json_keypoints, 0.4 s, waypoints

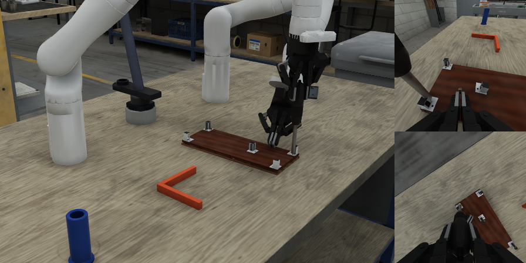R 531 54 198, 0 -1 -100, -52 -85 0, 28. L 467 57 45, 21 -77 -60, -96 -26 0, 2. Camera 1074 -1027 571, -58 72 -38, 77 63 1
{"right": {"points": [531.1, 54.6, 318.1, 544.0, 74.2, 198.0, 519.0, 33.2, 198.2]}, "left": {"points": [442.0, 149.5, 117.6, 456.7, 54.1, 45.5, 477.6, 59.8, 45.4]}}

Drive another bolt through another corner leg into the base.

{"right": {"points": [531.0, 54.8, 318.9, 536.7, 62.4, 198.9, 526.2, 45.3, 199.0]}, "left": {"points": [441.9, 149.2, 115.2, 457.0, 53.9, 43.1, 476.3, 59.2, 43.0]}}
